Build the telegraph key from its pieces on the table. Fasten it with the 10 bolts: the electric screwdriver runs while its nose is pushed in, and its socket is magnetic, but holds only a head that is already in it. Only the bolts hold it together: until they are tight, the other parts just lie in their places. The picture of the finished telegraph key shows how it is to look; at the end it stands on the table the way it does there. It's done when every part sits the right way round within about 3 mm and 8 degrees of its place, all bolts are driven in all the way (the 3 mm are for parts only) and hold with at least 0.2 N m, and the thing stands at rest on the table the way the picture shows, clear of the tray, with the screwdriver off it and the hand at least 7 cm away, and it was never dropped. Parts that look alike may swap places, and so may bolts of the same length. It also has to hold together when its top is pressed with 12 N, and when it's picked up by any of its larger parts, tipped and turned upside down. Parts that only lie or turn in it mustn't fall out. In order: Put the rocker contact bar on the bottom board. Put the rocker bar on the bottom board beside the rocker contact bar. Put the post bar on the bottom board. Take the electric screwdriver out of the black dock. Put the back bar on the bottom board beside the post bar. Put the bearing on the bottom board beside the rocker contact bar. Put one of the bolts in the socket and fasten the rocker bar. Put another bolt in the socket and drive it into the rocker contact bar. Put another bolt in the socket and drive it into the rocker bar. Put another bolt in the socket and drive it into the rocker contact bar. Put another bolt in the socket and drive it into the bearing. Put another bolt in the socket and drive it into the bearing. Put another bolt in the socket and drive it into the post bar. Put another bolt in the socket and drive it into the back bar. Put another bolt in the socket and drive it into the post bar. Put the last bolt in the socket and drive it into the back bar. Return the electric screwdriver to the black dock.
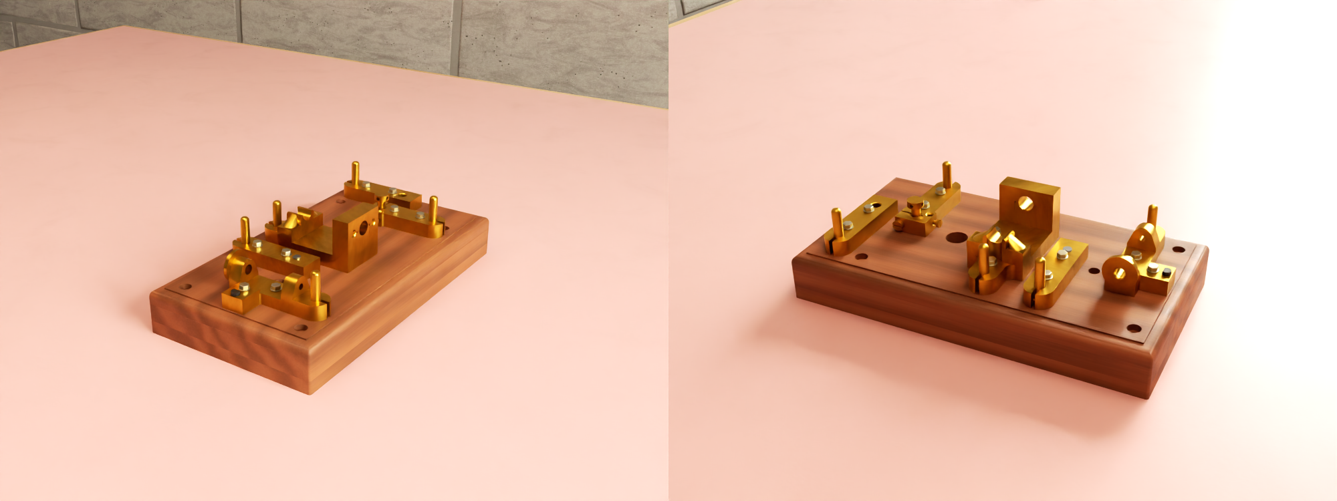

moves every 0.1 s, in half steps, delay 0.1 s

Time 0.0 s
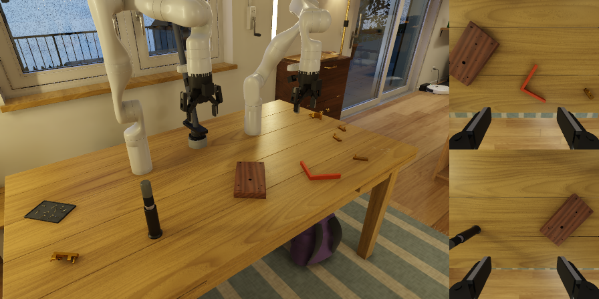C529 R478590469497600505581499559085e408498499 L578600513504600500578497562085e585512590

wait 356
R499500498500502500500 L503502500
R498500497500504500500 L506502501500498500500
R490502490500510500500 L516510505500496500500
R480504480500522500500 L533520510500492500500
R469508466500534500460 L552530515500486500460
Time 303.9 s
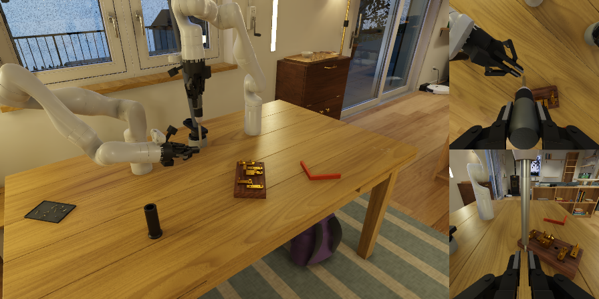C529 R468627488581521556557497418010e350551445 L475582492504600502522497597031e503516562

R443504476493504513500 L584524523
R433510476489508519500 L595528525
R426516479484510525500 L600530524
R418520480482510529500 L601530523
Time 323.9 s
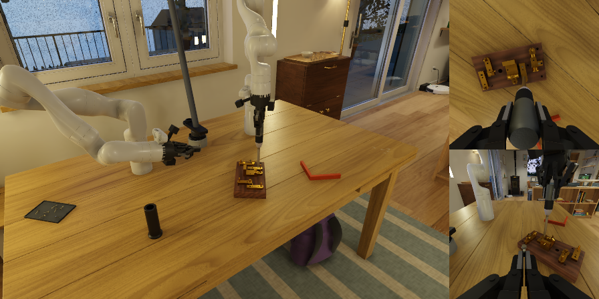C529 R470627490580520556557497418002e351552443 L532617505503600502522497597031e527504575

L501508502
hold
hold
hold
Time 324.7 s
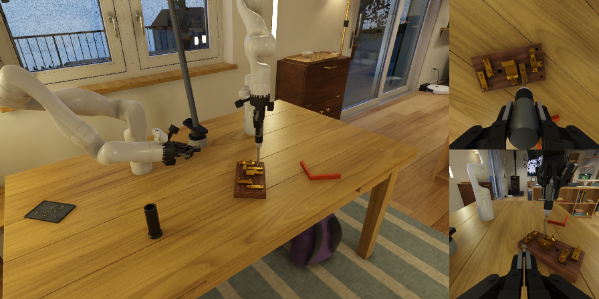C529 R470627490580520556557497418002e351552443 L532618505503600502522497597031e526504575

hold
hold
hold
hold
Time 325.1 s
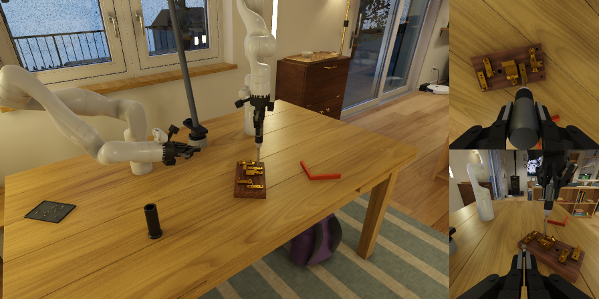C529 R470627490580520556557497418002e351552443 L532618505503600503522497597031e526505575

hold
L502508499
L502510499
hold
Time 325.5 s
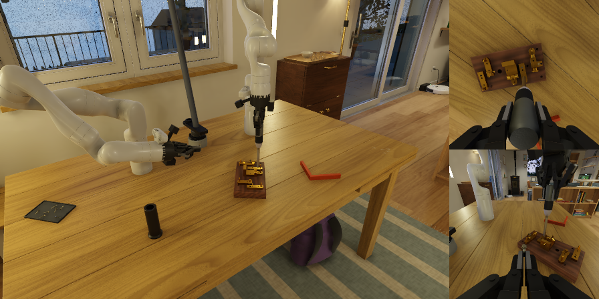C529 R470627490580520556557497418002e351552443 L532618505503600503522497597031e526505574

hold
hold
L500508500
hold
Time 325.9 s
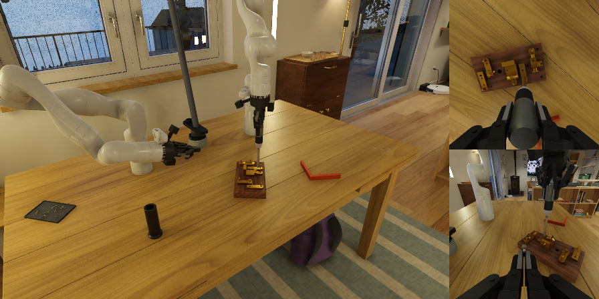C529 R470627490580520556557497418002e351552443 L532618505503600503522497597031e526505574

L500508500
hold
L502508499
hold
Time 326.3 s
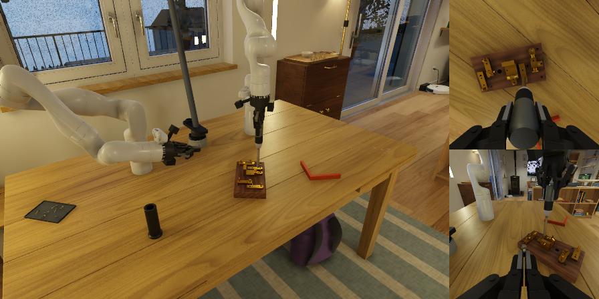C529 R470627490580520556557497418002e351552443 L531618505503600503522497597031e526505574

hold
hold
L502508499
hold
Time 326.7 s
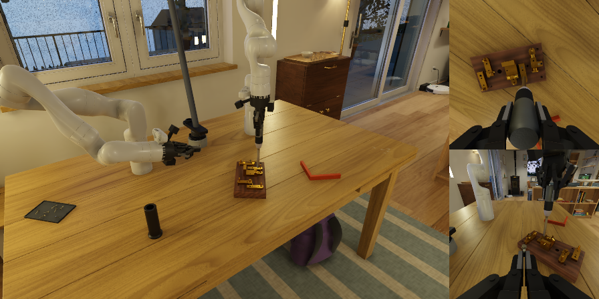C529 R470627490580520556557497418002e351552443 L532618505503600503522497597031e526505574

hold
L503508500
hold
hold
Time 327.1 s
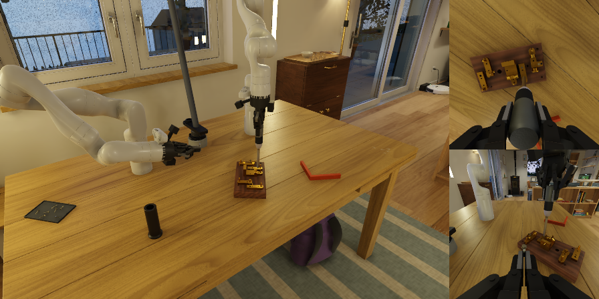C529 R470627490580520556557497418002e351552443 L532619505503600503522497597031e526505574

hold
hold
L502508499
hold
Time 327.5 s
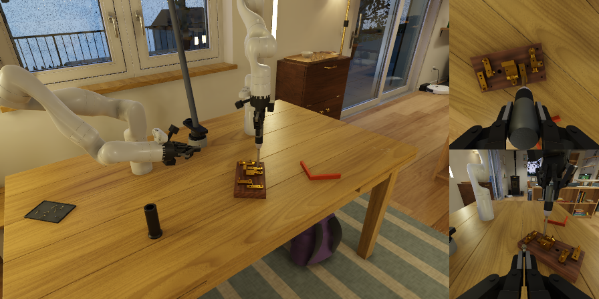C529 R470627490580520556557497418002e351552443 L532619505503600503522497597031e527505574

L500508500
hold
L502508499
L502508499
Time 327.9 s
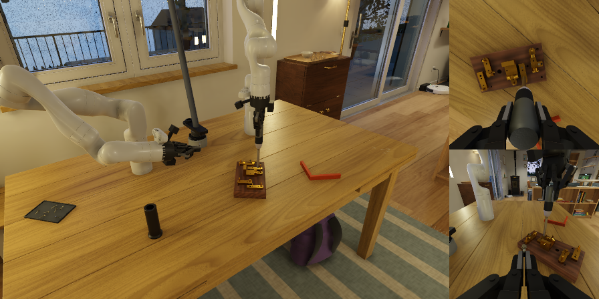C529 R470627490580520556557497418002e351552443 L531619505503600503522497597031e526505574

hold
hold
hold
hold
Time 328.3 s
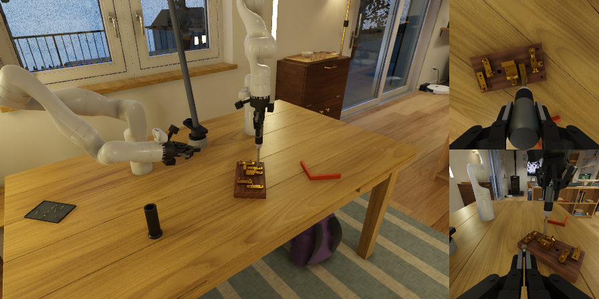C529 R470627490580520556557497418002e351552443 L532619505503600503522497597031e526505574

hold
L502508499
hold
hold
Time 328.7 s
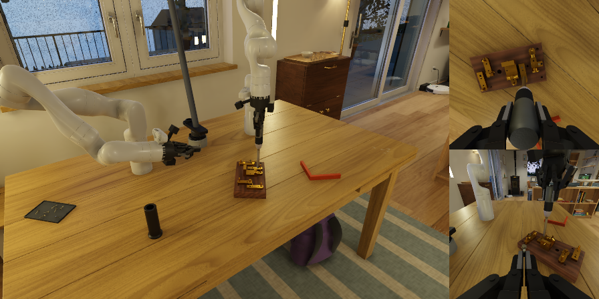C529 R470627490580520556557497418002e351552443 L532619505503600503522497597031e526505574

L502510499
hold
L500508500
hold
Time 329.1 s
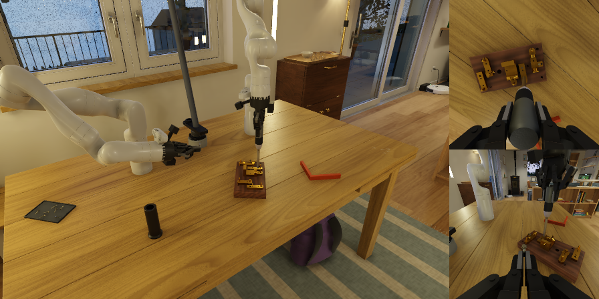C529 R470627490580520556557497418002e351552443 L532619505503600503521497598031e526505574

hold
L502508499
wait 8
L502506499
L502504499
L502500499
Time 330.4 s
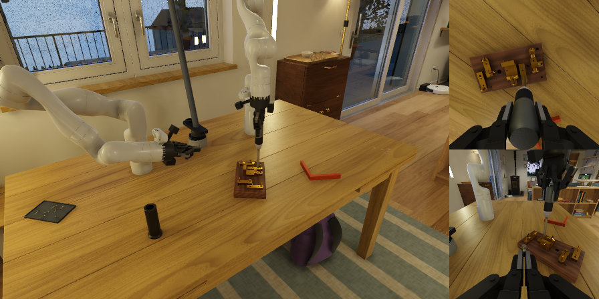C529 R470627490580520556557497418002e351552443 L532619505503600503522497597031e526505574

L502494499
L500484500
L499472498
L496448498
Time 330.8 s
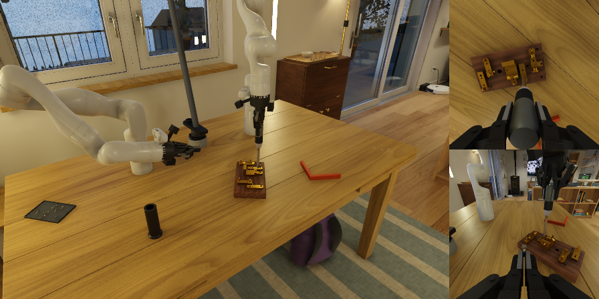C529 R470627490580520556557497418002e351552443 L531617506503600502522497597031e527505575

L490438497
L474434495500498500500e489494516
L455434492500494500500
L437440491500492500500
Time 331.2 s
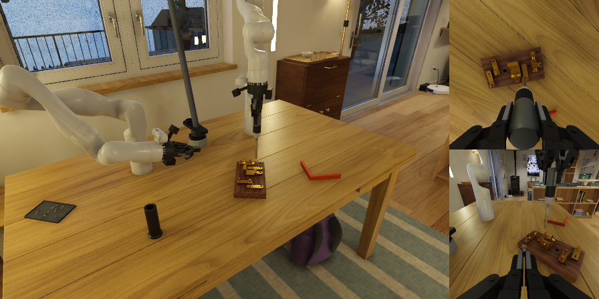C529 R470627490580520556557497418002e351552443 L528604505503600502521498598031e526503579

L426448486500492500500
L415450482500492500500
L411450480502490499500
L411448483500490500500
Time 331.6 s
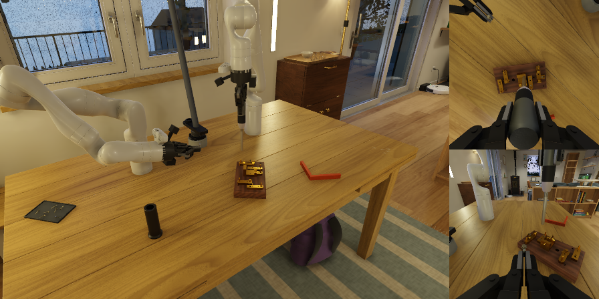C529 R471627490580520556557497418002e351552443 L511593502504600502514497599031e522504578

L412450485500490500500
L415452485500490500500e458520475
L415456485500490500500
L419462484500490500500
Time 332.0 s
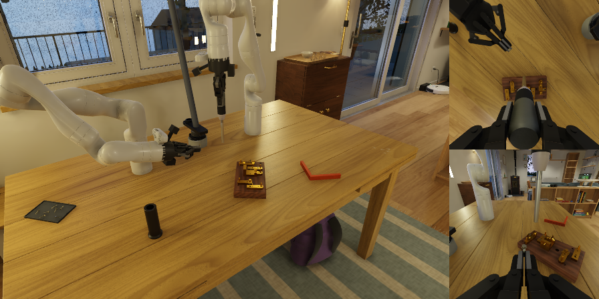C529 R470627490580520556557497418002e351552443 L492582498504600503506497600031e514507573

L424470480
L436484476501496502500
L449494474
L466504476498498501500
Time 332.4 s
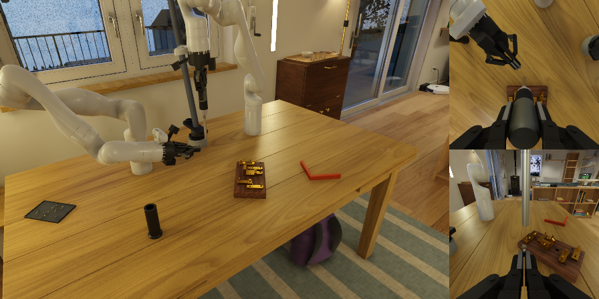C529 R471627490580520556557497418002e351552443 L477577494504600503502497600031e505514565

L478506482
L487504490
hold
L499498498
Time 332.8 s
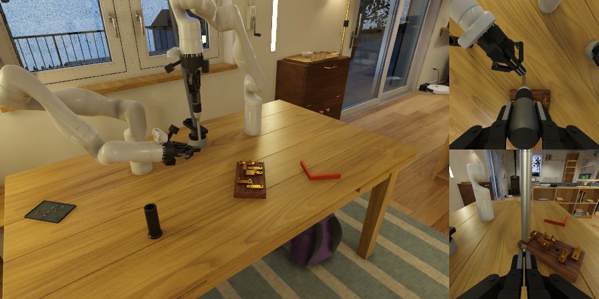C529 R470627490580520556557497418002e351552443 L473578491503600503501497600031e502519560

hold
hold
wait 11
L500500500
L500506500
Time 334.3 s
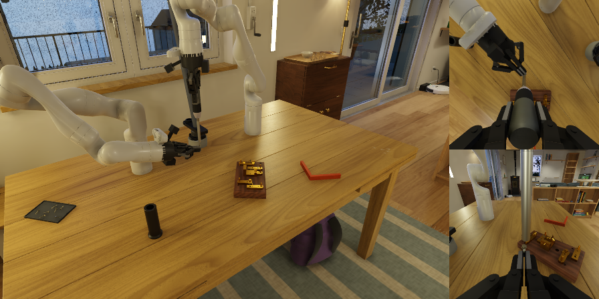C529 R470627490580520556557497418002e351552443 L473578491503600502501497600031e502519560

L500510500
L498508501
L500506503
L500506503
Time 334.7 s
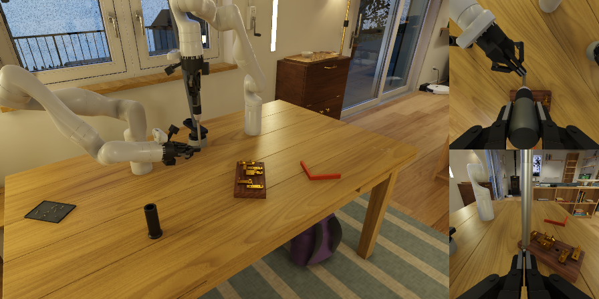C529 R470627490580520556557497418002e351552443 L473580491503600503501497600031e502519560

L501506502
L500502500
hold
hold
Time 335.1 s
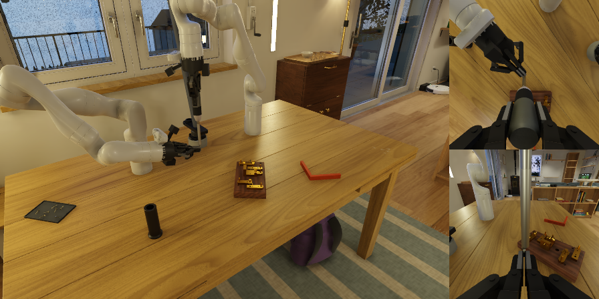C529 R470627490580520556557497418002e351552443 L473581491503600502501498600031e502518561

R500498500
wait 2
L498500501
L495500504
L497500502
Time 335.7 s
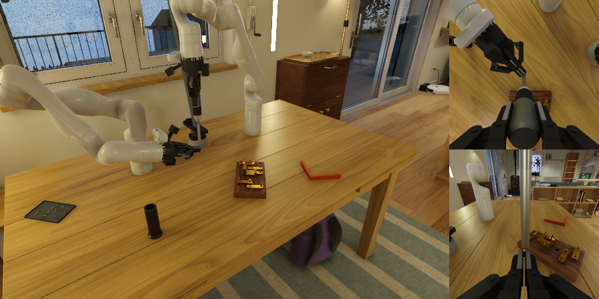C529 R470627490580521556557497418002e351552443 L473580491503600502501498600031e502518561

L500502497
L503500498
L506500501
L502500503
